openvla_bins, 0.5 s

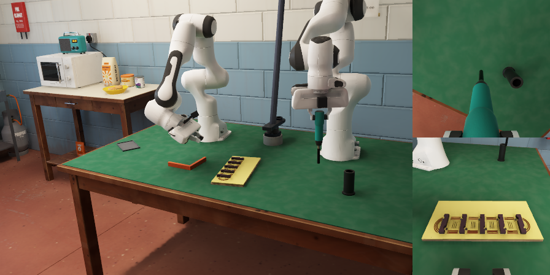R -31 6 1909, 85 50 -15, -34 31 -89, 20. L 419 -78 1569, 6 95 30, 100 -5 -7, 34. Camera 729, -7 -95 -30

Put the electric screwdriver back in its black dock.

128 128 128 128 128 128 63 195 122 95 123 77 112 3
